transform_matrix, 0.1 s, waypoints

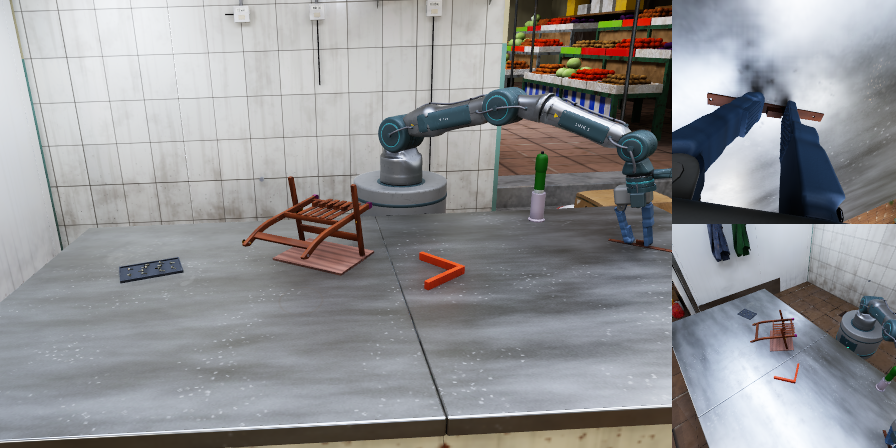R 635 546 17, 14 15 -98, 66 72 21, 26. Base. Camera 1919 -303 534, -95 3 -32, 5 100 -3
matrix: -0.739 0.659 0.138 0.635 0.673 0.724 0.152 0.546 0.001 0.205 -0.979 0.017; gripper: 0.026
base: 0.000 0.000 0.000

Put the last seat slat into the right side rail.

matrix: -0.747 0.650 0.137 0.634 0.665 0.731 0.154 0.546 0.000 0.206 -0.978 0.013
base: 0.000 0.001 0.000
